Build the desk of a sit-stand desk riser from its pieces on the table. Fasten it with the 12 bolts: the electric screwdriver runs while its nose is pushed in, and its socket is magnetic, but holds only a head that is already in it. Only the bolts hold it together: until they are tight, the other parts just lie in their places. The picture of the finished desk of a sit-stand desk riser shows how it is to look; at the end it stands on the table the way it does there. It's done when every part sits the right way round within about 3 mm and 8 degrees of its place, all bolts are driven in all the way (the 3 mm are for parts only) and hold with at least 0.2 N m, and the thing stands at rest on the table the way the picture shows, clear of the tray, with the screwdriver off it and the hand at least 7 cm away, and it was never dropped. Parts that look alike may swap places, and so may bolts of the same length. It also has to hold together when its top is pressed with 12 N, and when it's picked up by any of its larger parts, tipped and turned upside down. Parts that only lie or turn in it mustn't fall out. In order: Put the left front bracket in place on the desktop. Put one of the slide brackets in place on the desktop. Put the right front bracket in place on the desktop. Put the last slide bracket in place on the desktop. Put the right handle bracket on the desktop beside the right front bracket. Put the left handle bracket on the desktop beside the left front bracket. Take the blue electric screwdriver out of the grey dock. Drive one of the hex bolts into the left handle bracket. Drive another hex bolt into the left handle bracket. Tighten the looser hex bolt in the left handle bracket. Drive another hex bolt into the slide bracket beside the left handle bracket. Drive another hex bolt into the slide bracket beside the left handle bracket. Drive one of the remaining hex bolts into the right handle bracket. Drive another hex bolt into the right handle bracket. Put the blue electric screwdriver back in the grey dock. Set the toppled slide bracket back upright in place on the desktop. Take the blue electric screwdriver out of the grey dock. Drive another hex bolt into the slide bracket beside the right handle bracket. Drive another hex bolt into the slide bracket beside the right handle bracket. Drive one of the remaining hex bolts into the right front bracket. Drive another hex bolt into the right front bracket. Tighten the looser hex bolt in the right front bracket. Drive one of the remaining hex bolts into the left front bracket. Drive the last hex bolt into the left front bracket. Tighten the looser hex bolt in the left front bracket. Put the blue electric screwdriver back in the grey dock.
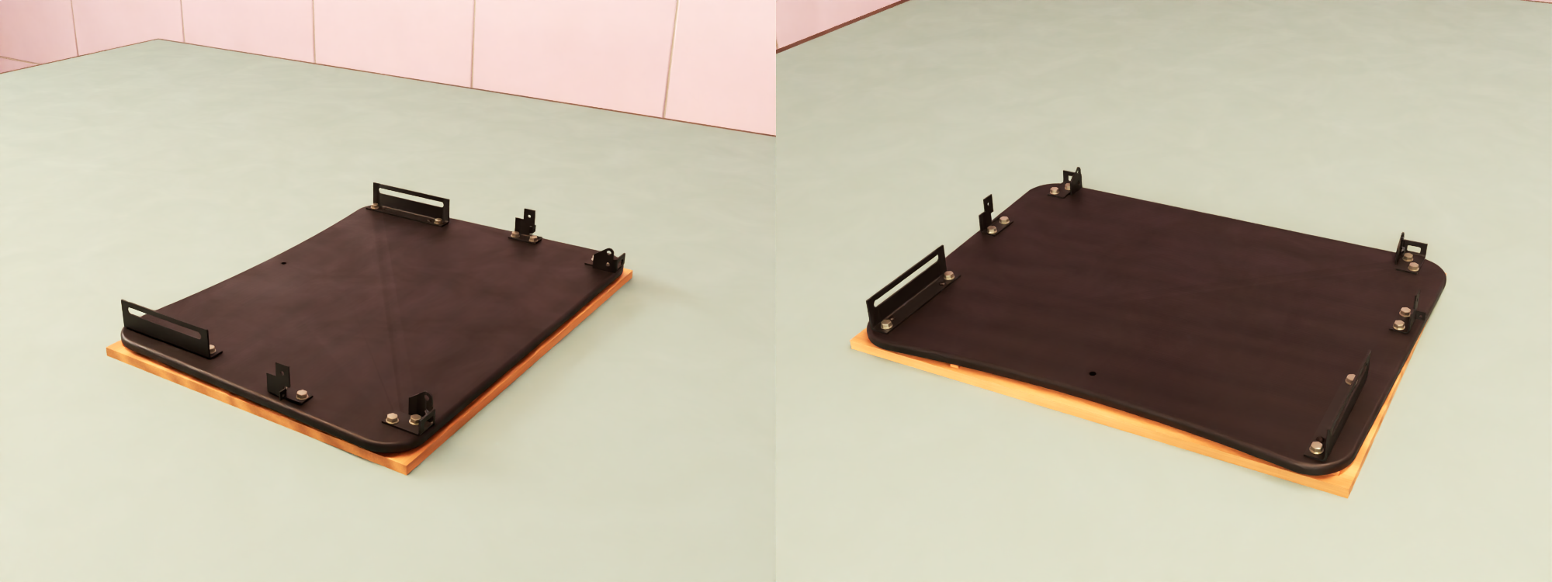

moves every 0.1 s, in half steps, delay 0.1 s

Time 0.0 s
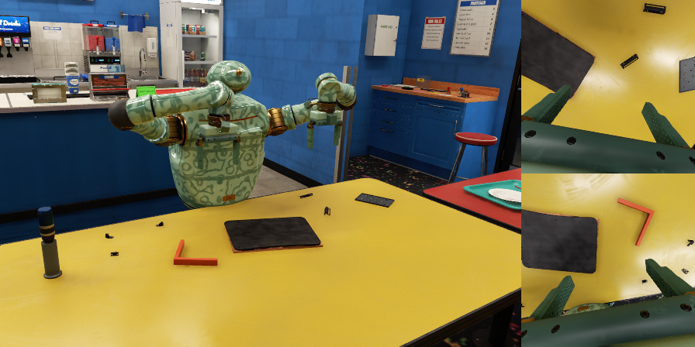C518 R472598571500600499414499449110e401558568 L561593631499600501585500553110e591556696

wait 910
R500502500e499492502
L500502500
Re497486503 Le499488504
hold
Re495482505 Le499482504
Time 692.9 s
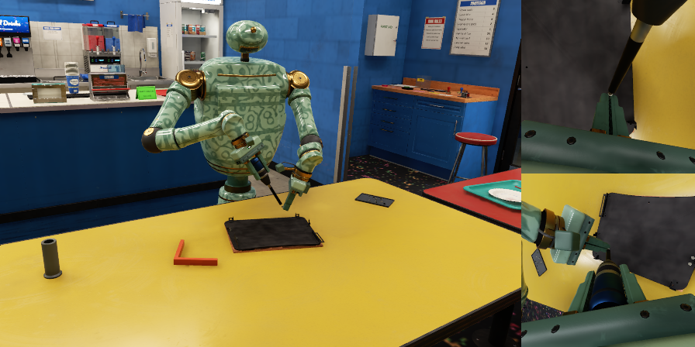C518 R509617609554584497430543443036e409590624 L529647608465594503504499600001e557604680

hold
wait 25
R501498502
R502498501
R504498501
R504500501
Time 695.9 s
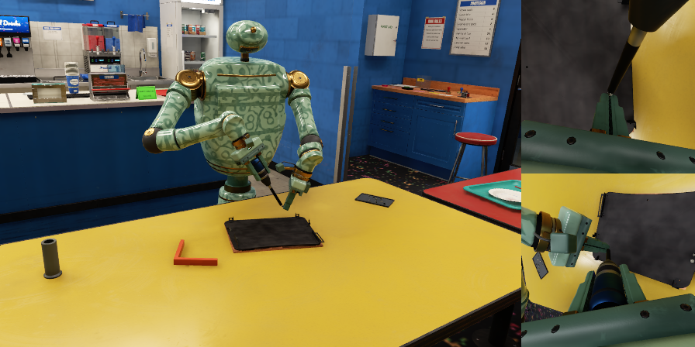C518 R509617609554584497429543444036e410591624 L529646608465594503504499600001e557604680

R504502501
R505504503498496499500
R504502501496494499500
R502500501496494499500 L498498501
R500500500499500498500
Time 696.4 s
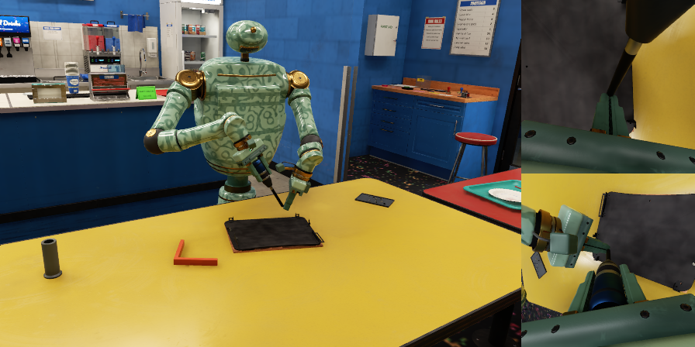C518 R511618609554584497431542442036e411591624 L529646608465594503504498600001e557604680

R500500500508512498500
R500500500508514498500
hold
R502500501496494499500
R502500499485478500500
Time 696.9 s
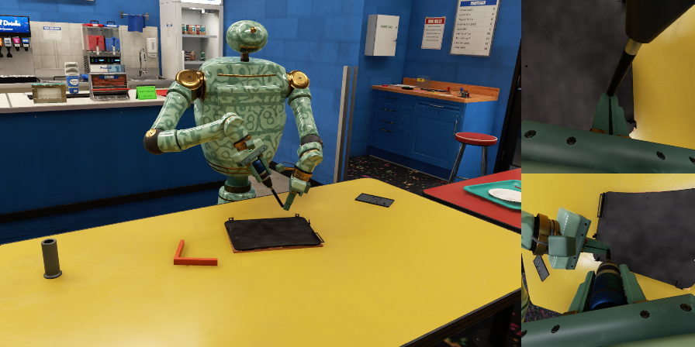C518 R510618609554584497428544446036e411591624 L529647608465594503504498600001e557604680

R500500500479468499500
R501500502475464500500
R501500502479470499500
R501500502485480500500
R500500500494490500500
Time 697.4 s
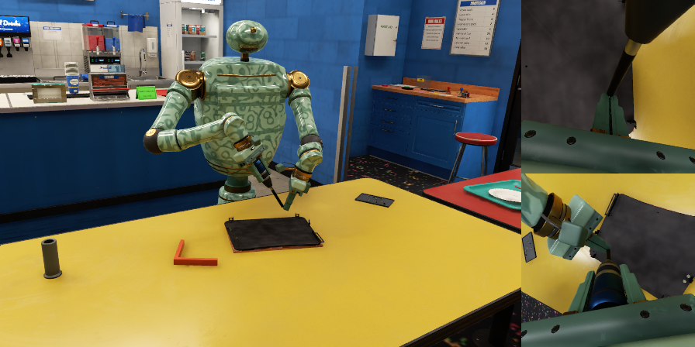C518 R511618609555584497445533423036e411591624 L529647608465594503504498600001e557604680

R502500499498496499500
hold
hold
R501498502
hold
hold
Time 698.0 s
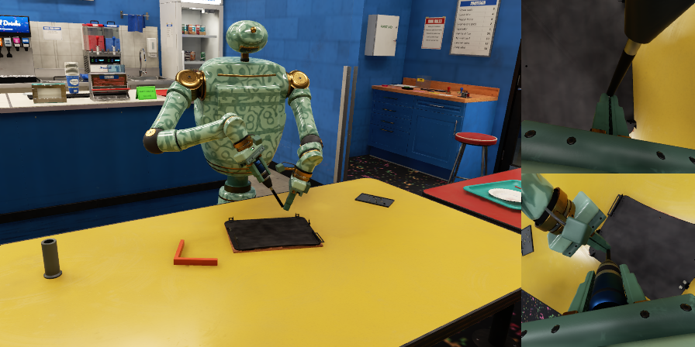C518 R511618609555584497449530419036e411591624 L529647608465594503504498600001e557604680

hold
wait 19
L498498501501500502514
R500496500 L498498501501500502510
R500494500500500500500
R498494501
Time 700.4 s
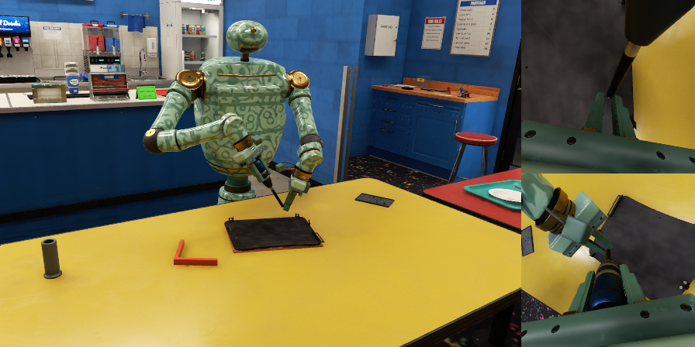C518 R511618609555583497449531419036e411591624 L529647608465593503504498600011e557604679

R494490502
R482472501
R475460500
R484472502
L501494502
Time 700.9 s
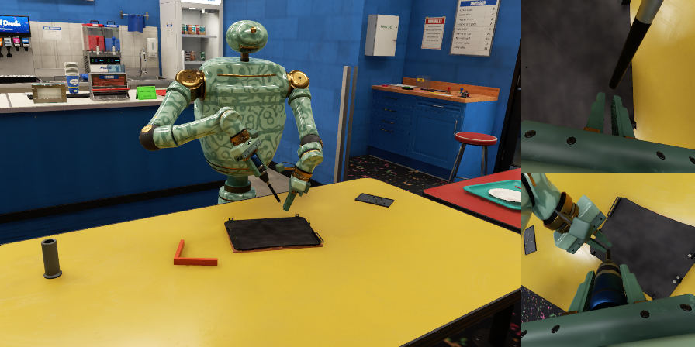C518 R507612609555584497449530419036e408588623 L529646608464593503504498600011e557604679

L508480500
R500498500 L512470499
L508478500
hold
hold
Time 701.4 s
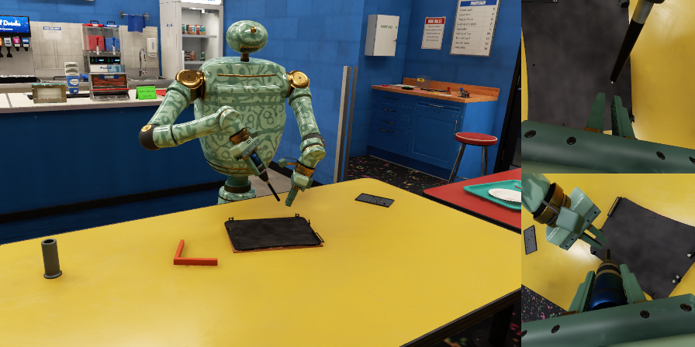C518 R507612609555584497449530419036e407587622 L531642608465593503504498600011e559603679

hold
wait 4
B503498505
B509494514
B514490522
B518487528
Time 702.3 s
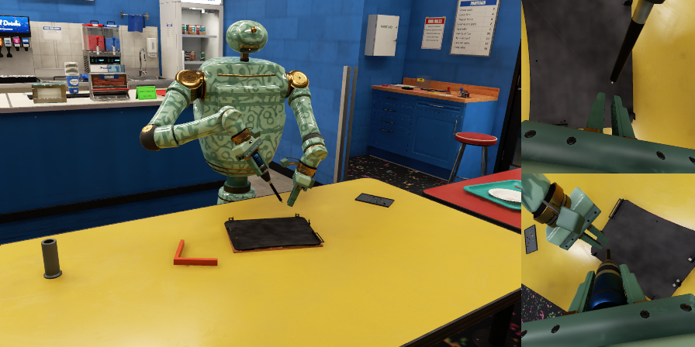C518 R510612607555584498452530418036e409587619 L533642607464593502501498600011e559603678

B521485533
B521485534
B519487531
B516489525
B511492517
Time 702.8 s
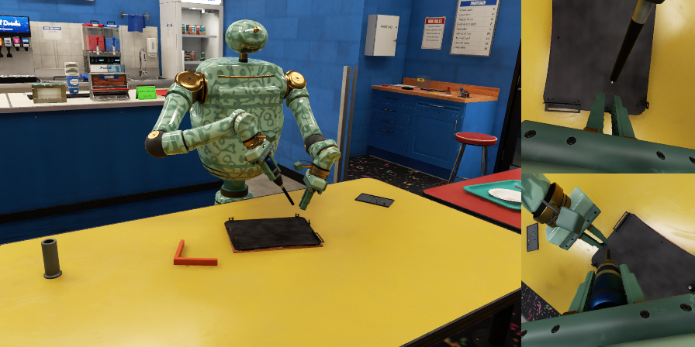C518 R521612598555584505462531413036e419587599 L544642601464593498489498599011e561603675

hold
hold
hold
hold
hold
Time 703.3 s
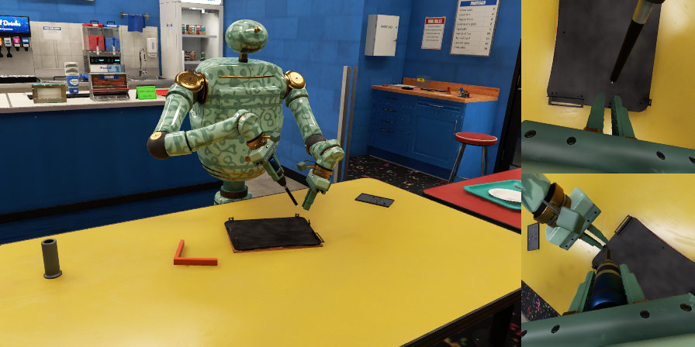C518 R523612597555584506463530412036e422587594 L546642600464593497487498599011e562603674

hold
hold
hold
hold
hold
hold
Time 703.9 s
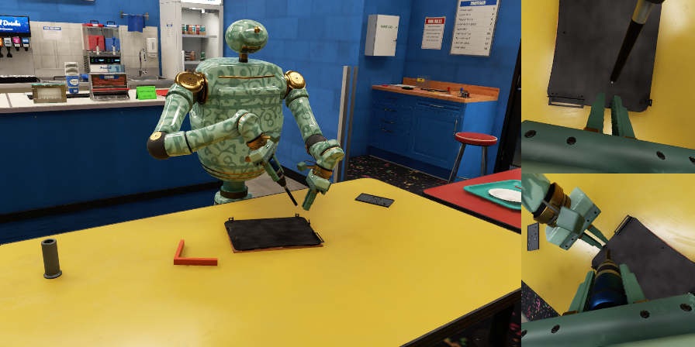C518 R523612597554584506463530412036e422587594 L546642600464593497487498599011e562603674

hold
hold
hold
hold
hold
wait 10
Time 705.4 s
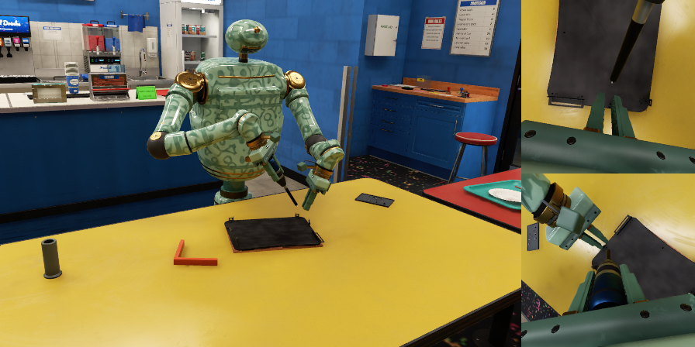C518 R523612597554584506463530412036e422587594 L546642600464593497487498599011e562603674

hold
hold
hold
hold
hold
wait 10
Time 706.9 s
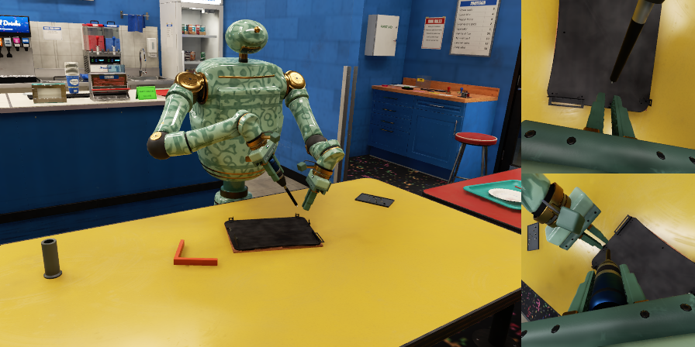C518 R523612597554584506463530412036e422587594 L546642600464593497487498599011e562603674

hold
hold
hold
hold
hold
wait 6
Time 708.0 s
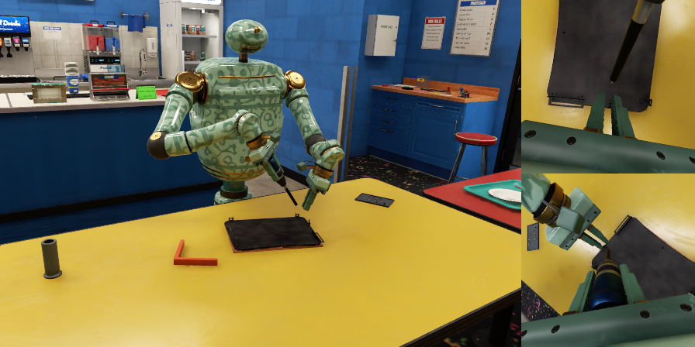C518 R523612597554584506463530412036e422587594 L546642600464593497487498599011e562603674

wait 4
R498498499
R490498492501502504500
R480500480501504510500
R467500463500506516500
R455502450500508523500
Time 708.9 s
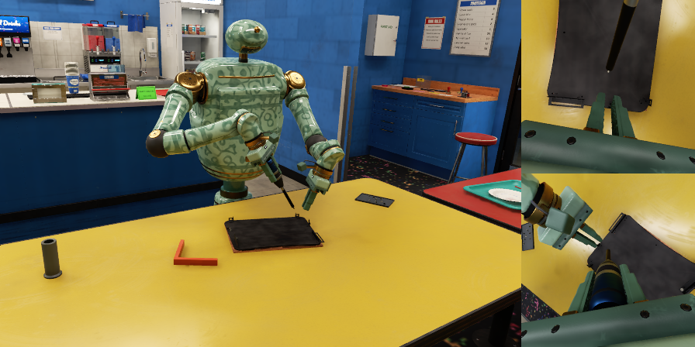C518 R520613594550586506460529413036e421586593 L546642600464593497487498599011e562603674

R448504437500508525500
R447510433501508527500 L496502499
R447510435499510527500 L484508496499498502500
R448510437497512528500 L468520490499494504500
R448512439497510528500 L448540485498492507500
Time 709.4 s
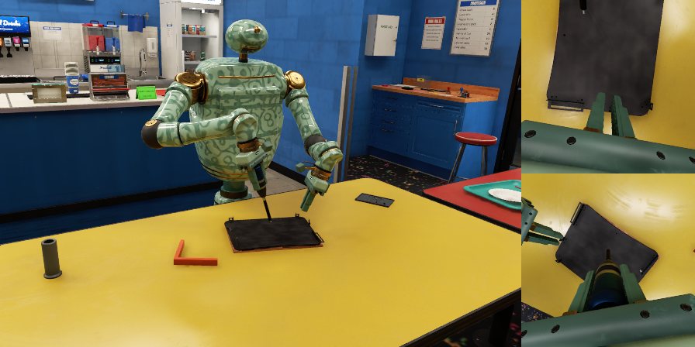C518 R506616576528596502447517417036e419577589 L544644599463593496486498599011e561603674

R451516441497510528500 L435554480496490507500
R453516442497510526500 L439556481496490507500
R459512449497508521500 L455550485496492507500
R471506462498506515500 L477540492
R482504478497504511500 L493528498498498501500
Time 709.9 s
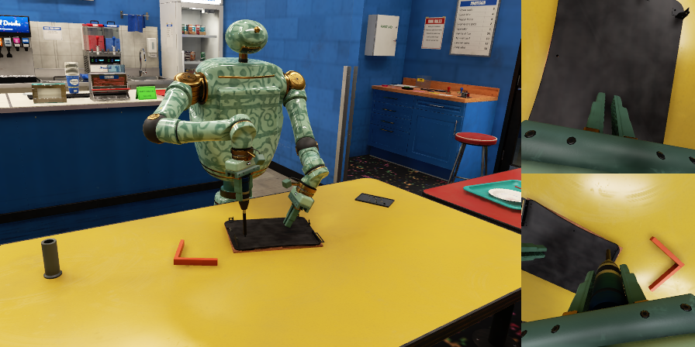C518 R493621561505600500438503422036e421572587 L529658594457590491479499598011e552605673

R494500491 L498514501
R498498499 L498506501
hold
hold
hold
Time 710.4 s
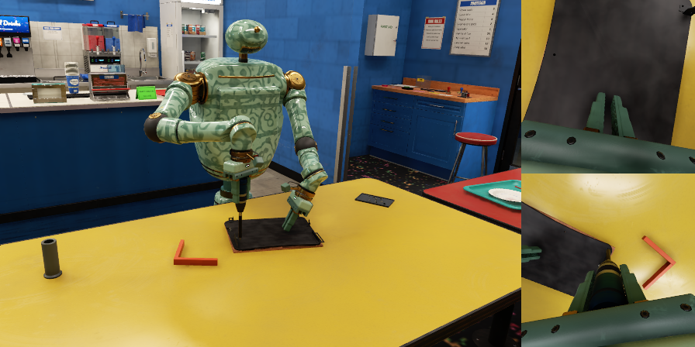C518 R492621559501600498437499423036e422571586 L529660594458590491478500598011e551605673

hold
hold
hold
hold
hold
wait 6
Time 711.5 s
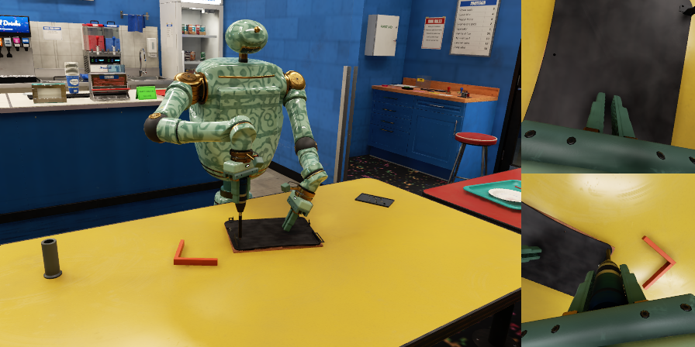C518 R492621559501600498437499423036e422571586 L529660594458590491478500598011e551605673

hold
hold
hold
hold
L499504502
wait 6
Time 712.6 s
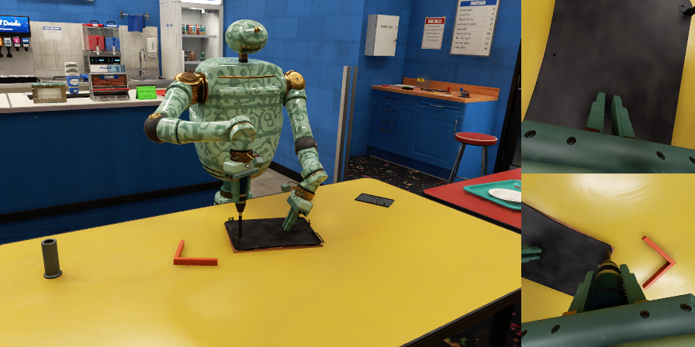C518 R492621559501600498437499423036e422571586 L529660594458590491478500598011e551605673

hold
hold
hold
hold
hold
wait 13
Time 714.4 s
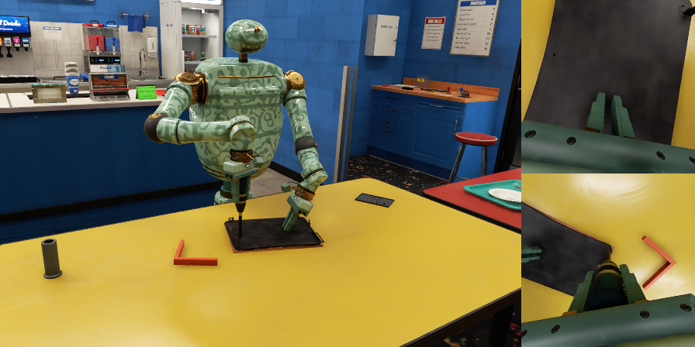C518 R492621559501600498437499423036e422571586 L529660594458590490478500598011e551605673

R501498502
R501500502
R501504502
R501506502
R501508504
R501508504e501514504
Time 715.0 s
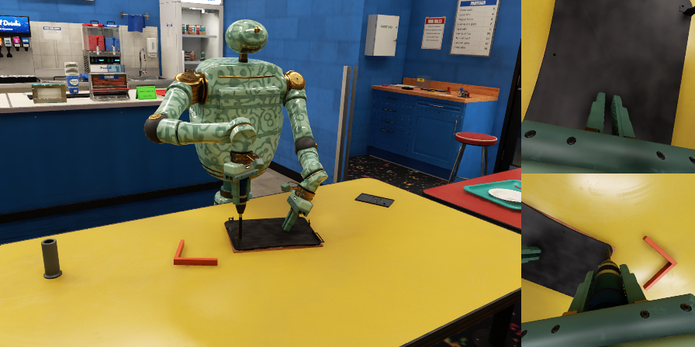C518 R492623559501600498437499423036e422572587 L529660594458590490478500598011e551605673

R501508504
R501508504
R501508502
R499508502
R496506501
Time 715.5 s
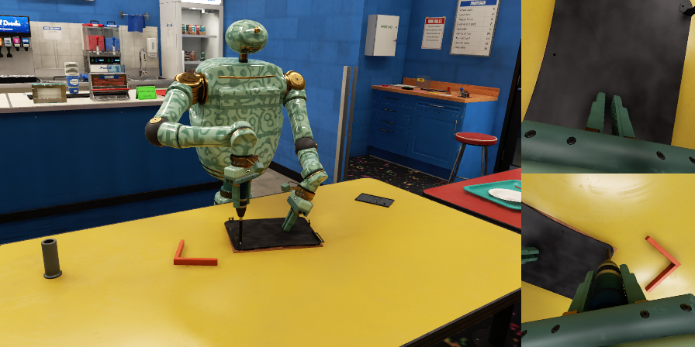C518 R492626560501600498437499423036e423574587 L529660594458590490478500598011e551605673

R496506501
R498506501
R500504500
R500502500
hold
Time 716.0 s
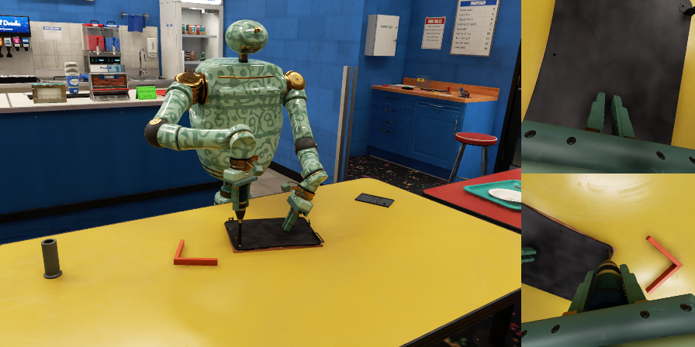C518 R491628560501600498437499423036e422576588 L529660594458590490478500598011e551605673

R500502500
R500504500
R500498500 L500500500
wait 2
R501496502
hold
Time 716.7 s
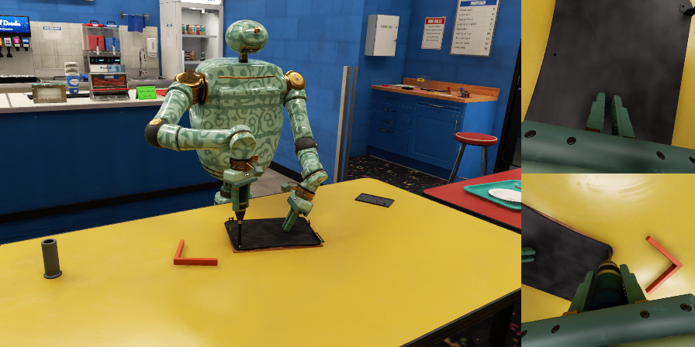C518 R491628559501600498437499423036e422576588 L529660594458590491478500598011e551605673

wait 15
R499496502
hold
R500494500
R500496500
R501500502
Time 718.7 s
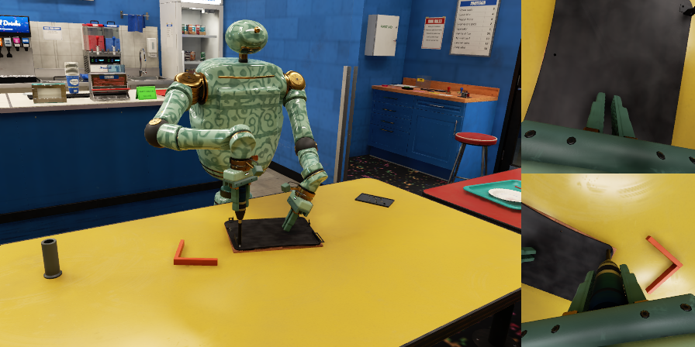C518 R491628560501600498437500423036e422575588 L529660594458590491478500598011e551605673

R499502502
R498500501
R500500500
R500500500
R501502502
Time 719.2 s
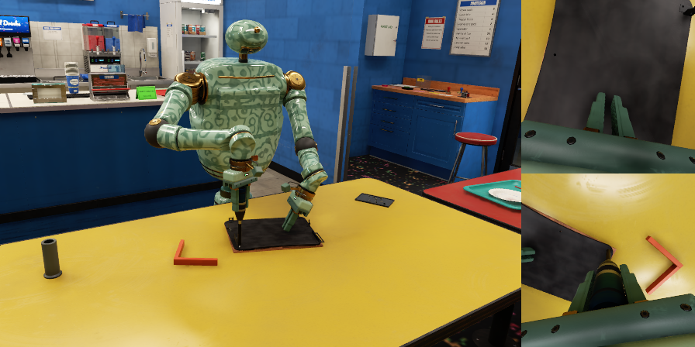C518 R491629559501600498437500423036e422576588 L529660594458590491478500598011e551605673

R501502502
R501500502
R501500502
R501502502
R500498500
R501498502
hold
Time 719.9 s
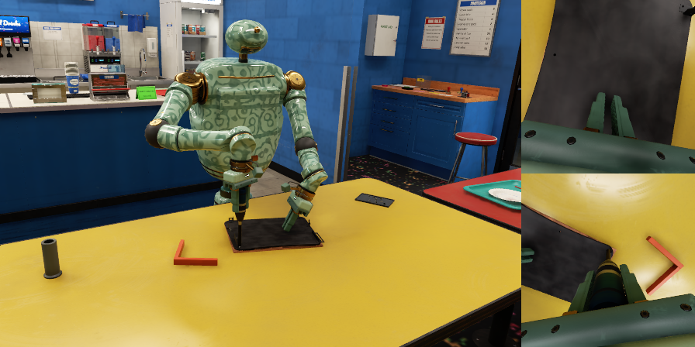C518 R491630559501600498437499423036e422576588 L529660594458590491478500598011e551605673

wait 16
L500502500
R500500500 L500504500
R500504500
R500506500
R501508502
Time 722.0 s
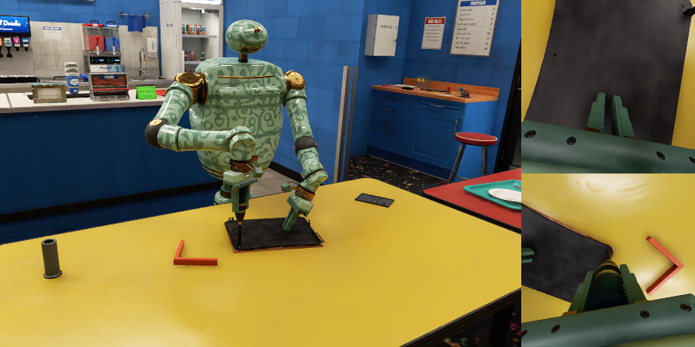C518 R491630560501600498437499423036e422576588 L529660594457590491478500598011e551605672

R501508502
R501508502
R498508501
hold
R500508500
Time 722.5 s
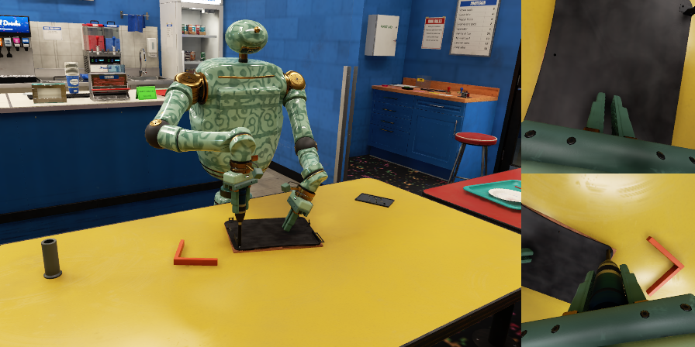C518 R491630560501600498437499423036e422577588 L529660594457590491478500598011e551605672

hold
R500508500
hold
R500510500
hold
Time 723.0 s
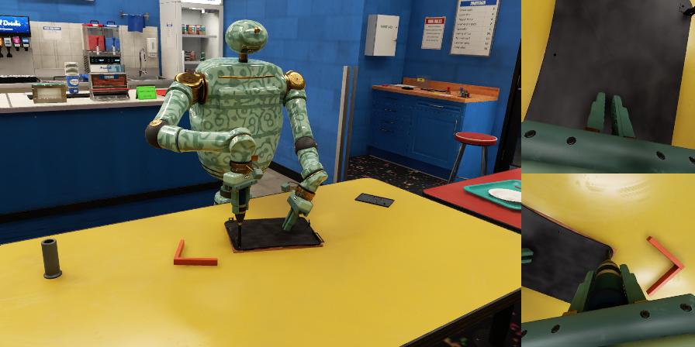C518 R491631559501600498437499423036e422577588 L529660594457590491478500598011e551605672

R501508502
hold
hold
hold
hold
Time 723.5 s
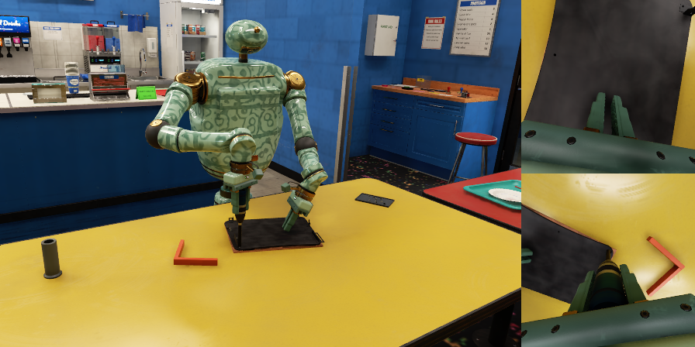C518 R491631560501600498437499423036e423577588 L529660594458590491478500598011e551605672

hold
hold
hold
hold
hold
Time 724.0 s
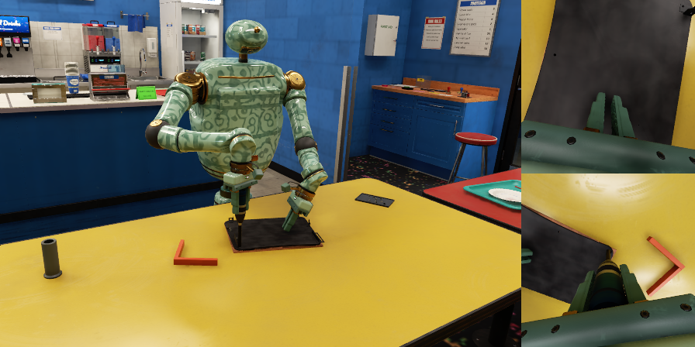C518 R491631560501600498437499423036e422577588 L529660594458590491478500598011e551605672

hold
hold
hold
hold
hold
